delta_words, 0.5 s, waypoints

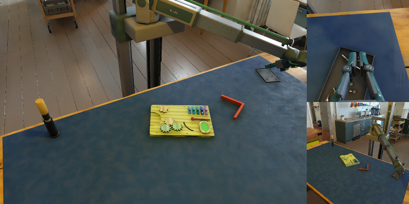R 740 830 1248, -33 66 68, 90 1 43, 6. Base. Camera 872, 0 67 74, 100 0 0

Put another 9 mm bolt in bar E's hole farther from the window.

R left 170 up 21 near 122 tipnear 23 cw 9 tipright 9 open 1
